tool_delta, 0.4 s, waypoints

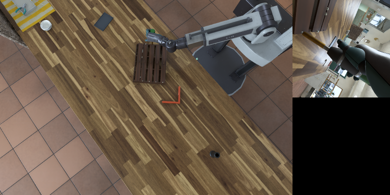R 11 1266 766, -14 26 95, -98 11 -18, 0, tips 64 97 78, 21 43 87, 5 34 82, -11 34 77, -28 41 73. Base. Camera 1434, -2 98 21, 100 2 0

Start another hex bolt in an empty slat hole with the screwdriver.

R505501504500500501501t500499501i500498494m500500492r500500495l500499498 B500500500
